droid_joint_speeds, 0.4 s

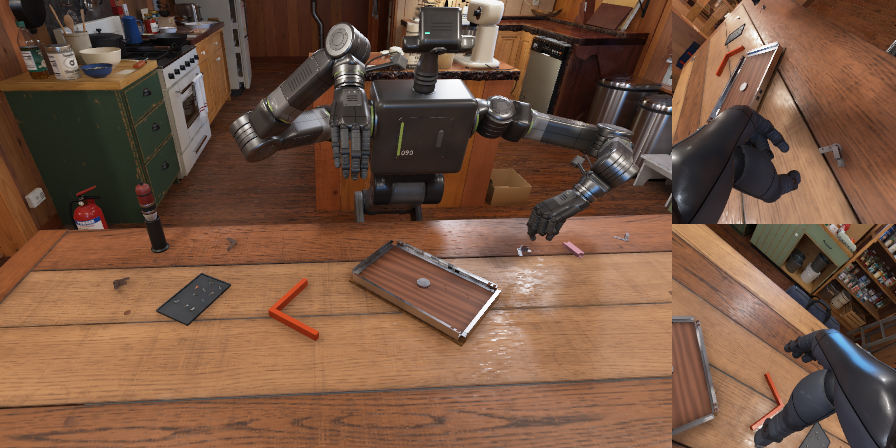R joints 105 48 -46 112 -103 115 -126, 462 -229 338, 0 0 -100, 100 0 0, 96, tips 15 -12 123, 21 106 124, 4 106 125, -13 107 122, -28 104 102. L joints 64 75 -52 115 114 -75 -55, 386 264 84, 0 -1 -100, 0 100 -1, 14, tips 15 -26 124, 15 -67 125, 6 -44 75, -10 -40 66, -21 -39 60. Torso joints 181. Base. Camera 1191 -312 658, -84 5 -54, 5 100 0

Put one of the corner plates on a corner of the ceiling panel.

[0.00, 0.00, 0.00, 0.00, 0.00, 0.00, 0.00, 0.00, 0.000, 0.000, 0.000, 0.000, 0.000, 0.000, 0.000, 0.000, 0.000, 0.000, 0.000, 0.000, 0.000, 0.000, 0.000, -0.05, 0.00, -0.01, 0.02, 0.05, -0.07, -0.21, 0.80, 0.001, 0.007, 0.000, 0.001, -0.009, 0.000, 0.000, 0.000, 0.000, 0.000, 0.000, 0.000, 0.000, 0.000, 0.000, 0.000, 0.000, 0.000, 0.000]
